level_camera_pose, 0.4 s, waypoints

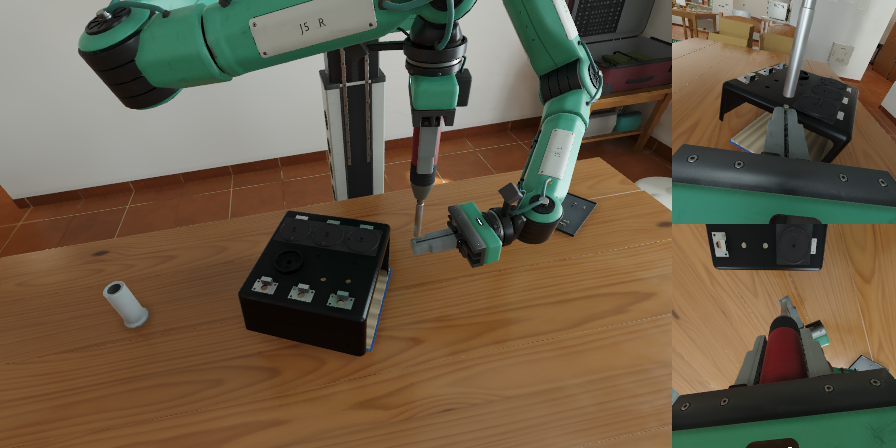R 100 284 444, 0 100 0, 10 0 100, 36. L 106 468 446, -98 9 -16, -16 0 99, 2. Camera 624, -5 67 74, 100 8 0
R525571361500600500510500600036 L527617361402509484484500599002

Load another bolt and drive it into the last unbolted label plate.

R525573361500600500510500600000 L527617361402509484484500599000
